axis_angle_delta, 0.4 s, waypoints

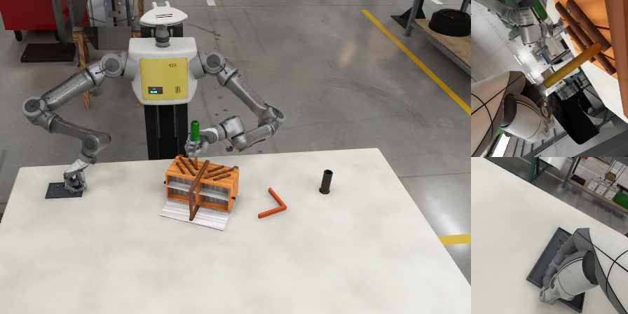R 533 -387 6, 20 10 -97, 7 -99 -9, 0, tips 19 44 122, 20 57 123, 7 47 74, -11 44 66. L 673 79 271, 89 -44 -7, 45 89 5, 0, tips 22 -64 115, 22 -41 73, 6 -40 73, -10 -36 67. Base. Camera 2077 -5 1333, -78 15 -60, 15 99 5

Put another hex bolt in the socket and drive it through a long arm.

right position: 0.0 0.0 -0.2; rotation: -0.14 0.98 -0.16 0.2; thumb: 0.0 0.2 -0.1; index: 0.0 -0.1 0.0; middle: 0.0 0.0 0.0; ring: 0.0 0.0 -0.1
left position: 0.0 0.0 -0.3; rotation: -0.37 -0.92 -0.09 0.5; thumb: 0.2 -0.7 -0.6; index: 0.1 -0.8 -1.3; middle: 0.0 -0.9 -1.1; ring: -0.1 -1.1 -0.8
base: 0.0 0.0 0.0
